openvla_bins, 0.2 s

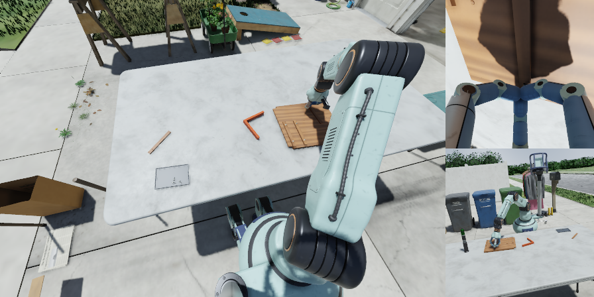R 494 -250 829, 26 22 94, -93 -19 30, 0, tips 0 -7 132, 7 4 133, -7 5 132. Base. Head -14 62. Camera 650, 0 -47 -88

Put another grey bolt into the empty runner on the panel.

128 128 129 128 128 128 0 128 128 128 128 128 128 128 128 128 128 128 128 128 128
